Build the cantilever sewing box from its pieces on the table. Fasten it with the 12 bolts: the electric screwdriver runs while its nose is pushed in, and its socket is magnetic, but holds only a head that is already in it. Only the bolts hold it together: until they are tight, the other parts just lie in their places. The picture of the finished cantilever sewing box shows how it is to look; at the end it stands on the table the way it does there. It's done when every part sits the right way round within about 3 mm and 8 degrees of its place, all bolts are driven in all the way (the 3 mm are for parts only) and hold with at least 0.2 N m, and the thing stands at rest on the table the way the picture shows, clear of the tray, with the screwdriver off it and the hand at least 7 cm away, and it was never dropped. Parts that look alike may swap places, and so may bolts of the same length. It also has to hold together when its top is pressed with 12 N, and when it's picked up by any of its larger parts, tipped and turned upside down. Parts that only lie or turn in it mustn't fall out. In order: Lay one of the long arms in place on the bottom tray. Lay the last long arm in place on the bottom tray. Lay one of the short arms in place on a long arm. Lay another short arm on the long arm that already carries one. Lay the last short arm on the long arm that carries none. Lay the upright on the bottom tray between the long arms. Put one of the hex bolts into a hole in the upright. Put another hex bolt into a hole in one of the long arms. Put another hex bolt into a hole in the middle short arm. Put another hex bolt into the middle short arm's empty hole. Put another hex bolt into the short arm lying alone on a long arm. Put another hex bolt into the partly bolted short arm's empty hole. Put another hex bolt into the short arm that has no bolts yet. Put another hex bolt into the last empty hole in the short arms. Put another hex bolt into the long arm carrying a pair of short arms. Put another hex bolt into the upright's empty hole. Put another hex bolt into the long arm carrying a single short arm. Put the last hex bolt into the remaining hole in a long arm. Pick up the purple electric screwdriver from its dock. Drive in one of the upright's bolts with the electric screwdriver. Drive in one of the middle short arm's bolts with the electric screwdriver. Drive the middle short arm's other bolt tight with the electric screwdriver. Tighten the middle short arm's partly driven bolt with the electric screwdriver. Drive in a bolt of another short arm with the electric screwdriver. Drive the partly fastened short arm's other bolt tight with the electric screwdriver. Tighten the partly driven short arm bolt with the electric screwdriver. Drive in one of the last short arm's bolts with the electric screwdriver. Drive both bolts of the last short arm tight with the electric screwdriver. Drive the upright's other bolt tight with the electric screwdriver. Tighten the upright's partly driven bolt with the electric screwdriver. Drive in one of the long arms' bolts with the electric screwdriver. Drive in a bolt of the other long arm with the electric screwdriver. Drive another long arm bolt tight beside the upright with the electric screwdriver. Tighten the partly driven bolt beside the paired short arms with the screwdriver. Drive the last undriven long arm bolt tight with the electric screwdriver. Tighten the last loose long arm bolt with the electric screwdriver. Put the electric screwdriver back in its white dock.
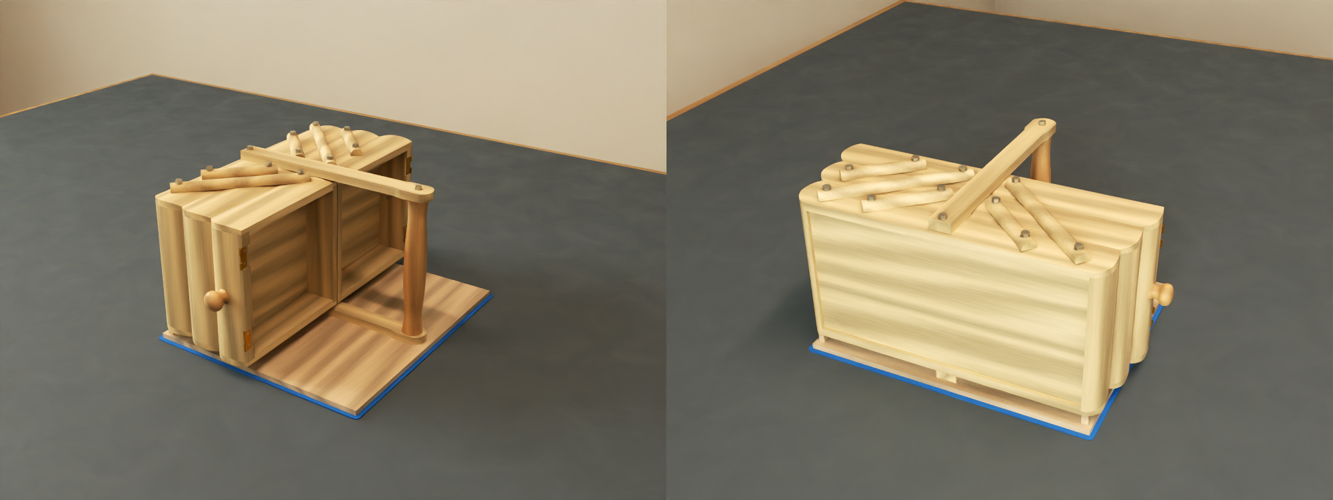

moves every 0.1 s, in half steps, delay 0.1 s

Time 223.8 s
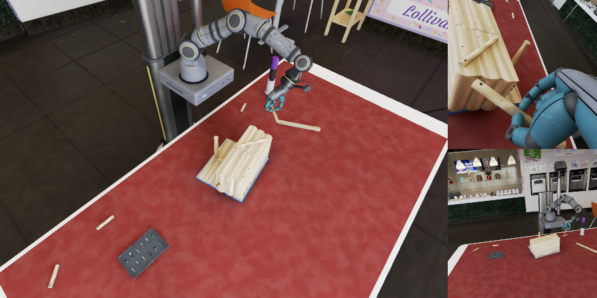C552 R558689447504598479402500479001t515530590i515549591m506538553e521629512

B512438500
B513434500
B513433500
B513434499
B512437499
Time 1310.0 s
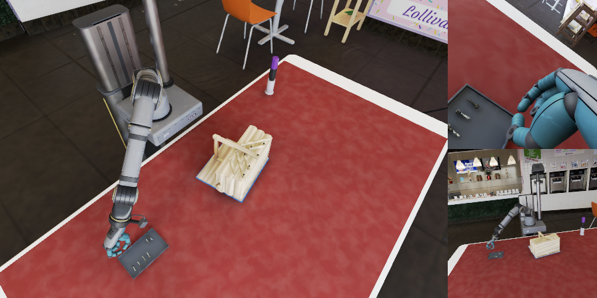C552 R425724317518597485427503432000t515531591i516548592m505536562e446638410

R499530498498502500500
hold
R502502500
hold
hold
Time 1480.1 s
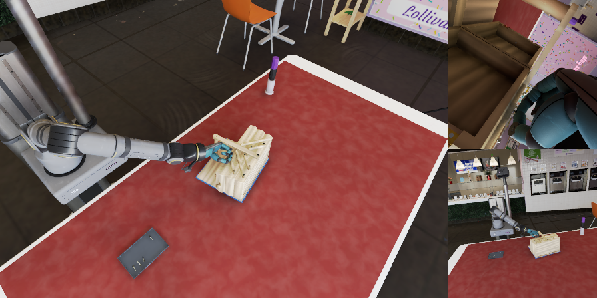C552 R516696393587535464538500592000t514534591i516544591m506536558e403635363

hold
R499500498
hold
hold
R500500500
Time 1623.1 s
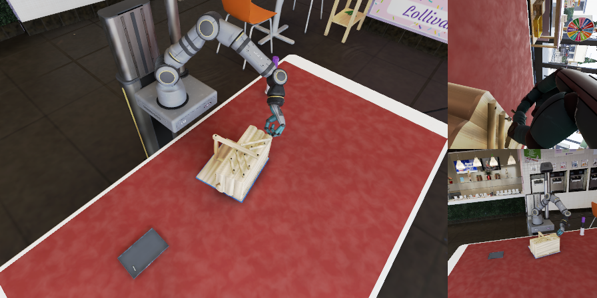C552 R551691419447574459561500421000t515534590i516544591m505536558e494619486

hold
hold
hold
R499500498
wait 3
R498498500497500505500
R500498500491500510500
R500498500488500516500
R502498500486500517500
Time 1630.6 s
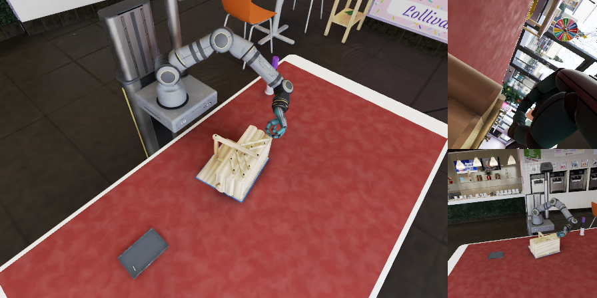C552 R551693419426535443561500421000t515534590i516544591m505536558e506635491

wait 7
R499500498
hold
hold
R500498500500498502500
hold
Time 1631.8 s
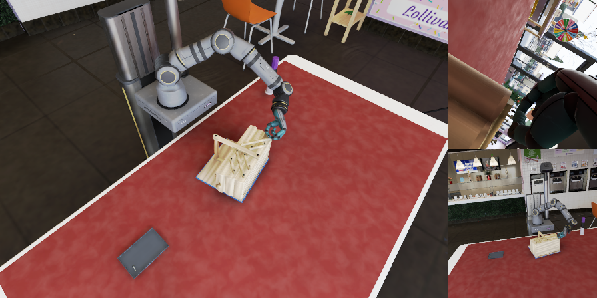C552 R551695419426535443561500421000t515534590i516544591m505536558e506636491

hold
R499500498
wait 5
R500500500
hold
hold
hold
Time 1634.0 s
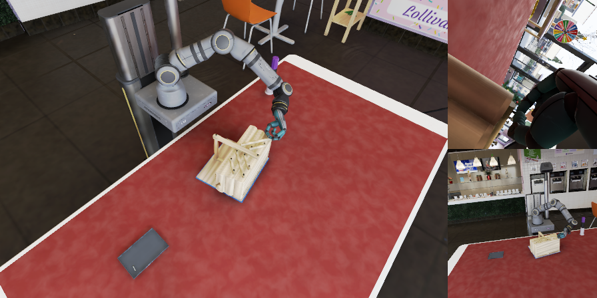C552 R551696419426534442562500421000t515533590i516544591m505536558e507637492

hold
hold
hold
hold
hold
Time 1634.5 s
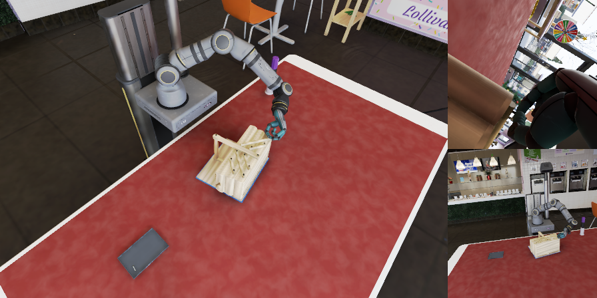C552 R551696419426534442562500421000t515533590i516543591m505536558e507637492

hold
R499500498
hold
R499502498
hold
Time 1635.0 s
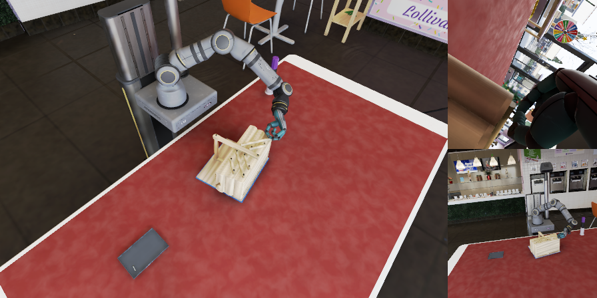C552 R551696419426534442562500421000t515533590i516543591m505536558e507637492

hold
hold
hold
hold
hold
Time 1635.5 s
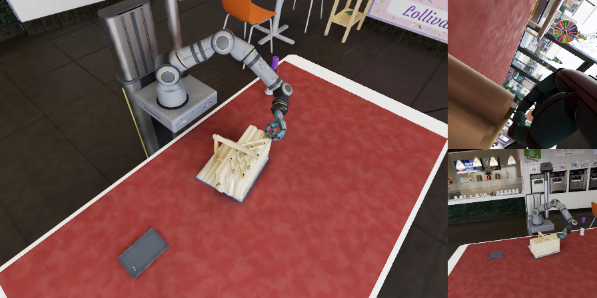C552 R551696419426534442562500421000t515533590i516543591m505536558e507637492

Ri500499499
hold
hold
hold
hold
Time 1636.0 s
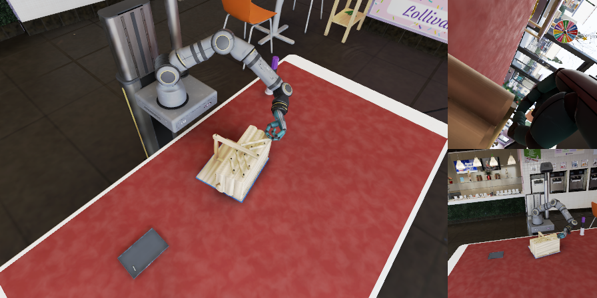C552 R551696419426534442562500421000t515533590i516543591m505536558e507637492

Rt500502499
hold
hold
hold
hold
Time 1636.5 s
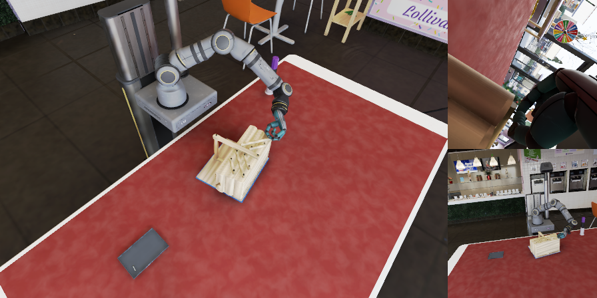C552 R551696419426534442562500421000t515534590i516543591m505537558e507637492

hold
hold
hold
hold
hold
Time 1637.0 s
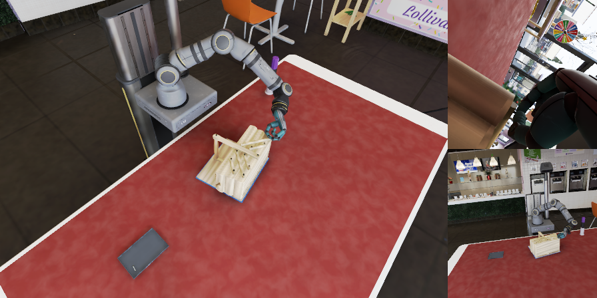C552 R551696419426534442562500421000t515534590i516543591m505537558e507637492

hold
hold
hold
hold
hold
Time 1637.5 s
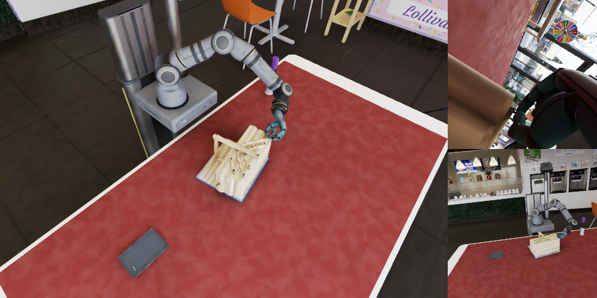C552 R551696419426534442562500421000t515534590i516543591m505537558e507637492

hold
hold
Ri500499500
hold
hold
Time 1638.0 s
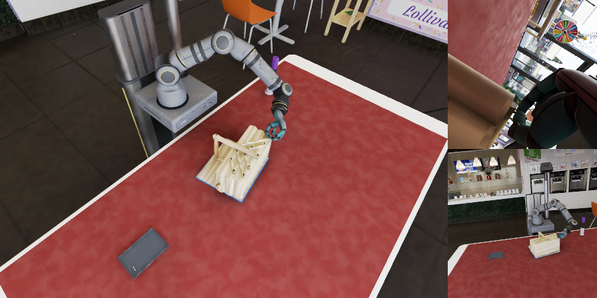C552 R551696419426534442562500421000t515534590i516543591m505537558e507637492

hold
hold
hold
hold
hold
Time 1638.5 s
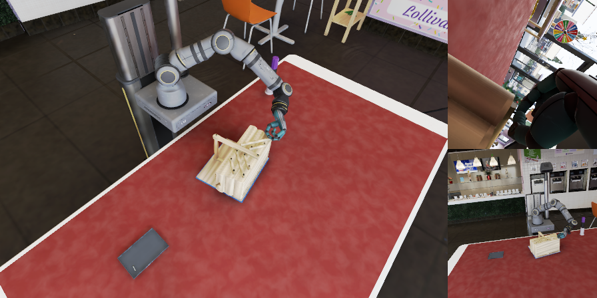C552 R551696419426534442562500421000t515534590i516543591m505536558e507637492

hold
hold
hold
hold
hold
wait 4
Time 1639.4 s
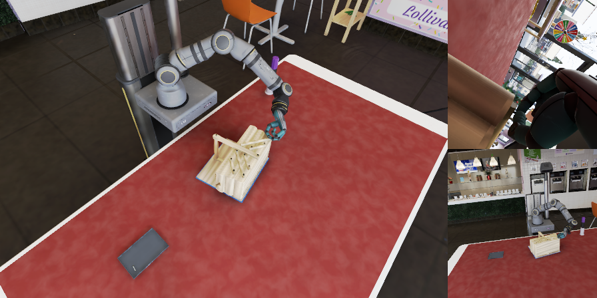C552 R551696419426534442562500421000t515534590i516543591m505537558e507637492

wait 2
Rt500501500
Rt500499500i500499500
Ri500501500
Rt500498500i500502500
Rt500497500i499504500
Rt500496500i499506500m500500502
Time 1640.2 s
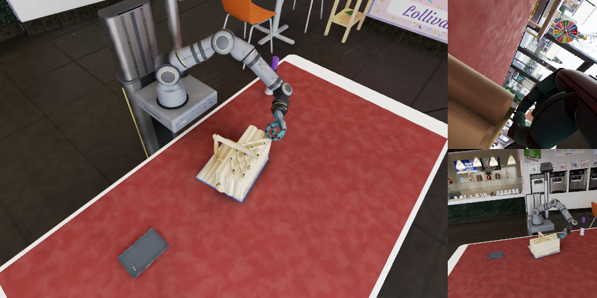C552 R551696419426534442562500421000t515533590i516544591m505537558e507637492

Rm500500503
Ri499504500m500500503
Rm500500502
Rt500499500m500500502
hold
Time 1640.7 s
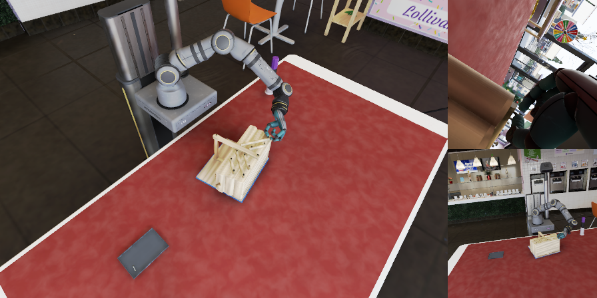C552 R551696419426534442562500421002t514529590i515550591m505536561e507637492

hold
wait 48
R500500500
R507494506
R516486512
R521466515
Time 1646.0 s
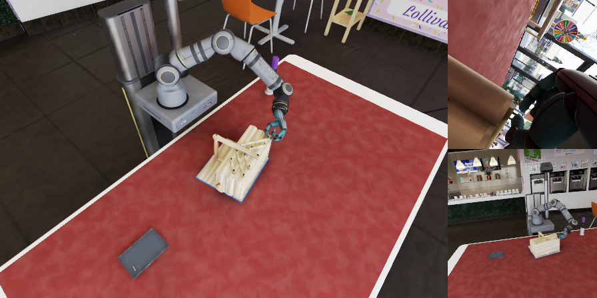C552 R552696420426534442562500421002t514528590i515551591m505536562e507637492

R515448514500502498500
R491438494507514487500
R463440467513530472500
R434456439517544461500
R418472423515550454500
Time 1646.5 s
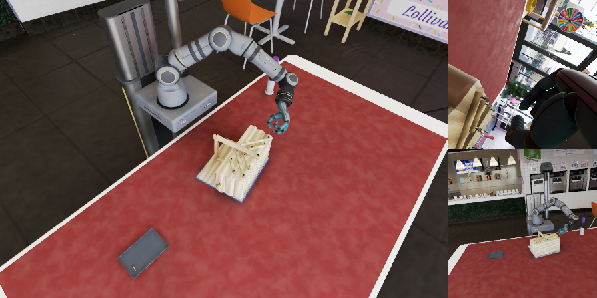C552 R551685419424544452553498415002t514528590i515551591m505536562e504633490

R406486418513550452500
R402492417510548451500
R400500419505546452500
R402508421503546453500
R409512431499540459500
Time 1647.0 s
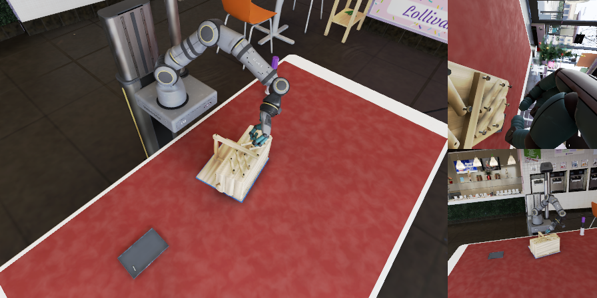C552 R530684402435574484515493401002t514528590i515551591m505536562e496622480

R422510440498534465500
R441508453496526474500
R457506465496520481500
R476504480
hold
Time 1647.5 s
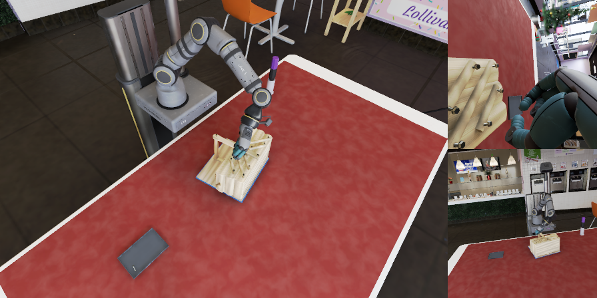C552 R516687391452588496490490401002t514528590i515551591m505536562e491618474

R497500497
R499500498500500500500
hold
hold
hold
B500494500
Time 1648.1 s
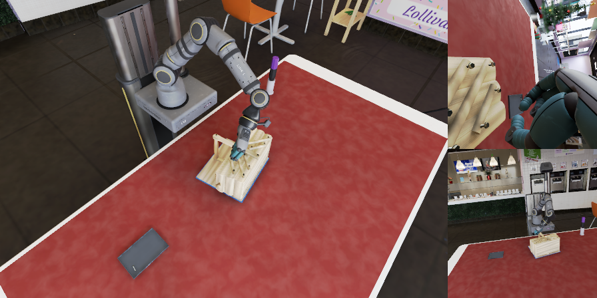C552 R515687390452588496489490401002t514528590i515551591m505536562e490617473

B500483500
B500470500
B500458500
B500448500
B500440500
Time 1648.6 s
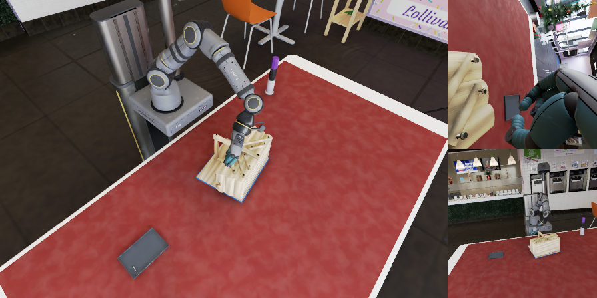C552 R508687382452588496490490401002t514528590i515551591m505536562e483617465

B499436500
B499434500
B500435500
B500439500
B500446500
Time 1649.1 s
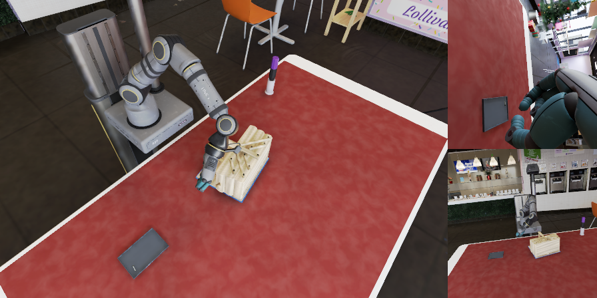C552 R485687358452588496490490401002t514528590i515551591m505536562e461617441

B500455500
B500466500
B500480500
B500492500
hold
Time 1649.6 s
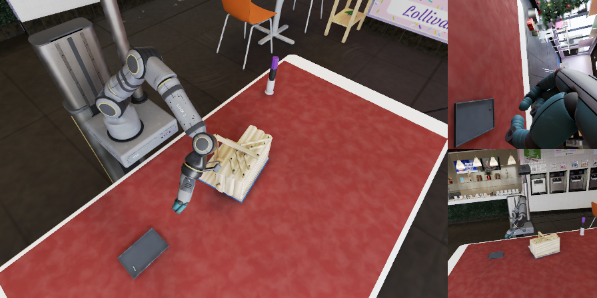C552 R471687341453588497490490401002t514528590i515551591m505536562e446617425

hold
hold
hold
hold
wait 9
R493502494499502498500
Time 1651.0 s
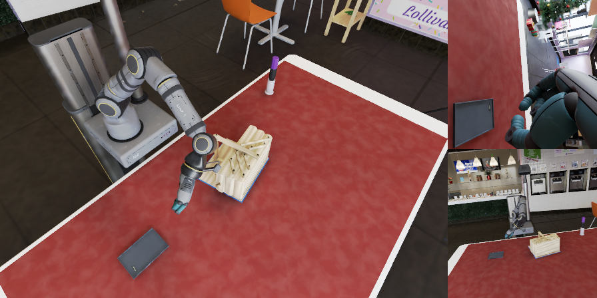C552 R471687342452588496490490401002t514528590i515551591m505536562e446617425

R479506483498510491500
R461512466496518483500
R442520451492526473500
R426528439489534469500
R413538434484540463500
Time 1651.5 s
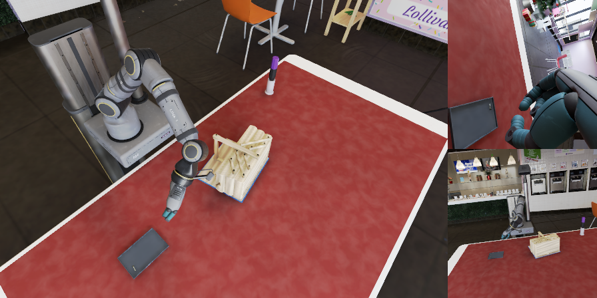C552 R464690336463593498477489403002t514528590i515551591m505536562e445617423

R406548430481542460500
R406558430476542461500
R411566434476542463500
R417574441473542467500
R422584449472540469500
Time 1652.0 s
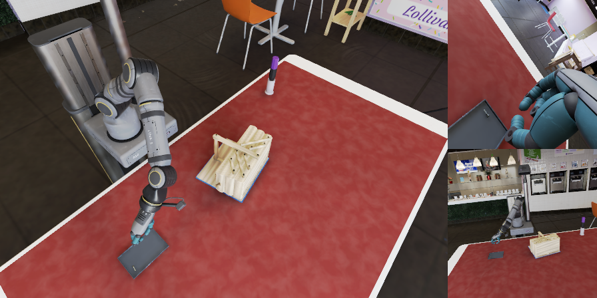C552 R445702320489599491443486419002t514528590i515551591m505536562e445620415

R433594455472538473500
R447598463474532478500
R463596473481524483500
R475584484486516489500
R485566492
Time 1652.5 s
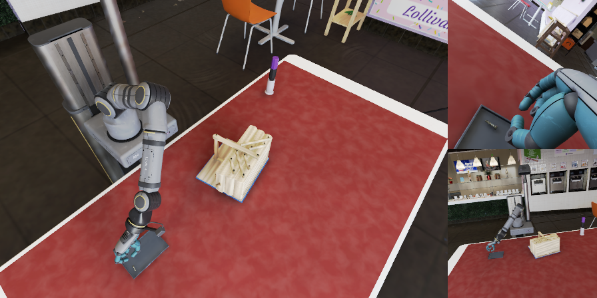C552 R432723311503596474422486439002t514528590i515551591m505536562e452635405

R494546499
R498524500
hold
hold
hold
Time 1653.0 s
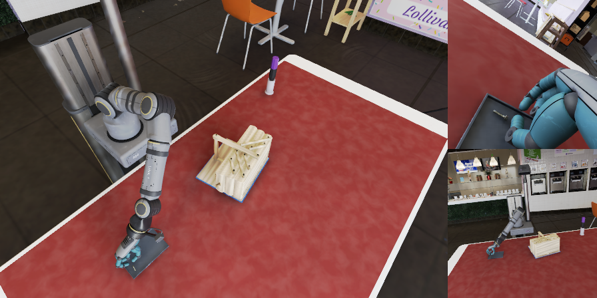C552 R431731310504596471421486441002t514528590i515551591m505536562e455643403

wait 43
R504502493
R510506484
R513514480
R510520482
R507520489
hold
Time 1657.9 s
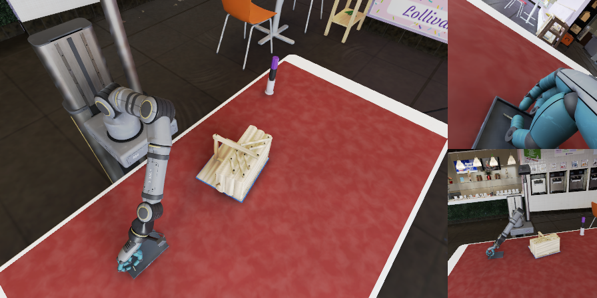C552 R433733307504596471421486441002t514528590i515551591m505536562e455646401

hold
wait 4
R500500500
R500502500
R500504500499500498500
R500504500
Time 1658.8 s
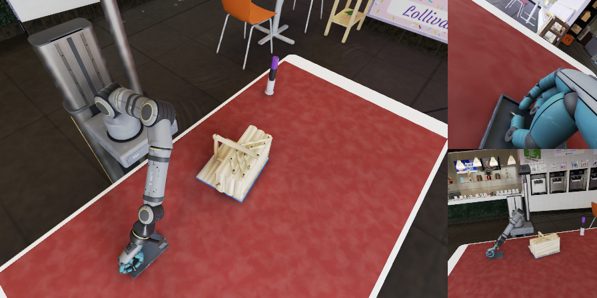C552 R433735307504596471421486441002t514528590i515551591m505536562e455647400

R500504502
R503504503
R507506506
R509506506
R509506506t500497501
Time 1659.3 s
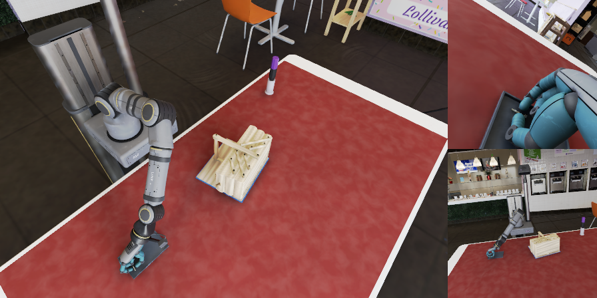C552 R434736308505595471420486441001t515530589i515551591m505536562e455648401

R509506506t499496502
R509506504t499495503
hold
Rt499497502
Rt500500501i501497499m500500498
